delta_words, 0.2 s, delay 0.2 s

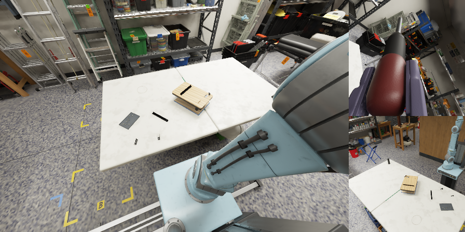R 236 -268 236, 18 -5 98, 31 -95 -10, 34. Base. Camera 770, 0 78 62, 100 0 0

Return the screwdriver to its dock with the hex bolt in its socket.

R right 13 down 10 away 28 tipnear 3 ccw 1 close 9
